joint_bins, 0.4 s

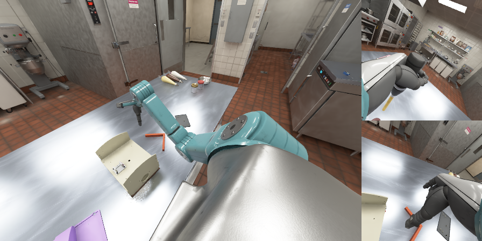R joints 36 20 5 106 3 -99 33, 553 -384 217, 11 10 -99, 79 -61 3, 71, tips 15 -12 123, 15 105 124, 6 44 75. L joints 20 33 11 109 31 -45 83, 606 382 331, 78 -58 -25, -61 -79 -4, 0, tips 15 -43 123, 21 -49 125, 4 -41 122. Torso joints 319. Base. Head -59 41. Camera 107 -72 622, 38 -65 -66, -86 -51 0

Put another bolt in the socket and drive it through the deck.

102 124 160 134 93 137 177 138 129 140 128 128 121 129 128 128 128 128 128 128 128 128 128 128 0 128 128 128 128 128 128 128 128 128 128 128 128 128 128 128
